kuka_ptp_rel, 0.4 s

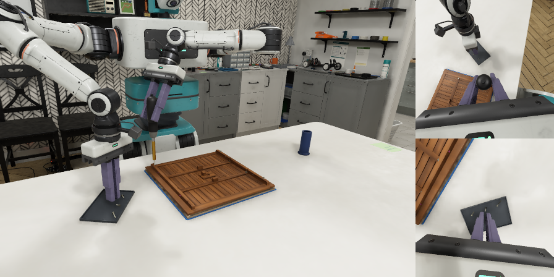R joints 110 53 -139 111 -90 56 23, 404 -298 33, 0 0 -100, 50 -87 0, 7. L joints 95 4 -89 123 -110 72 -122, 285 -142 207, 21 -45 -87, -91 -42 0, 34. Torso joints 346. Base. Camera 1107 -431 457, -80 49 -35, 51 86 3

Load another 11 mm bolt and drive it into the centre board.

R: PTP_REL {A1 -6.00, A2 -0.13, A3 4.58, A4 -2.36, A5 -2.44, A6 0.53, A7 1.64}
R: GRIP(8.9)
L: PTP_REL {A1 -0.40, A2 -0.06, A3 -0.61, A4 -0.02, A5 -0.74, A6 -0.28, A7 0.14}
L: GRIP(0.4)
